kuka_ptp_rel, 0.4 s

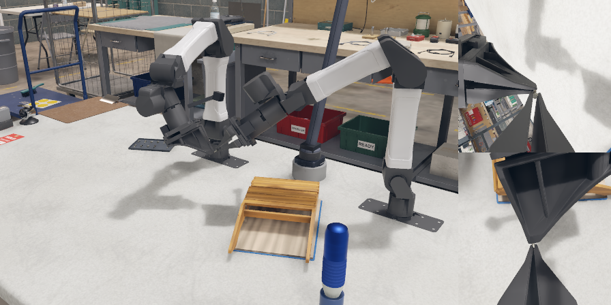R joints 10 -4 114 65 58 66, 285 -133 142, -3 54 -84, 82 49 29, 1. L joints 62 0 120 5 103 77, 273 -111 148, 57 -60 -56, -9 63 -77, 6. Camera 1151 657 618, -71 -59 -38, -64 77 -2

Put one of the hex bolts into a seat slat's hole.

R: GRIP(12.3)
L: PTP_REL {A1 -0.02, A2 0.01, A3 -0.04, A4 -0.05, A5 0.00, A6 -0.15}
L: GRIP(2.0)
